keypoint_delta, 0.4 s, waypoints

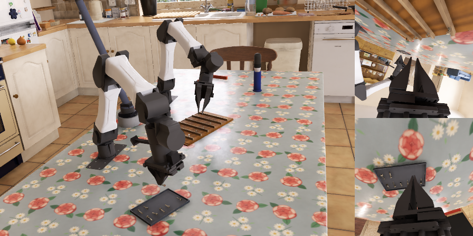R -96 572 910, 13 99 -1, 65 -8 76, 2. L 55 535 1355, -22 61 -76, 97 19 -13, 12. Camera 1389, -3 38 92, 100 7 0

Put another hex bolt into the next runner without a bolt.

R529485574557490536540484534 L500502463408453501418441522
